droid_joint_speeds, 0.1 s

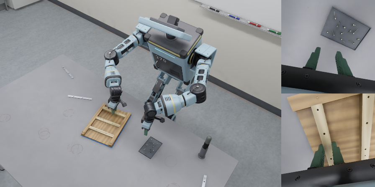R joints 99 16 -86 68 -108 85 -53, 591 -101 797, 2 -5 -100, 97 26 0, 20. L joints 117 28 -106 70 -84 75 146, 614 209 853, 0 0 -100, 97 26 0, 40. Torso joints 409. Base. Camera 1518 737 2212, -59 -40 -70, -61 79 7

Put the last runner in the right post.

[-0.02, -0.01, 0.03, -0.07, 0.05, -0.01, -0.06, 0.99, 0.00, 0.00, 0.00, 0.00, 0.00, 0.00, 0.00, 0.64, 0.000, 0.000, 0.000, 0.00]
